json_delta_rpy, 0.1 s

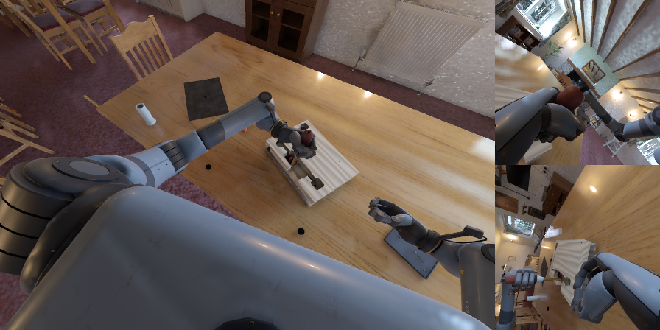R 364 -288 124, -8 100 5, 81 10 -58, 0, tips 18 40 108, 24 50 108, 6 44 72, -13 41 64. L 404 -57 210, -91 -42 0, -42 91 -1, 0, tips 38 -59 105, 24 -37 70, 6 -36 69, -12 -32 64. Base. Head 21 62. Camera 110 23 647, 44 17 -88, 36 -93 0

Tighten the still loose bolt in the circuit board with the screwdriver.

{"left": {"position": {"x": -0.4, "y": 0.2, "z": -0.2}}}
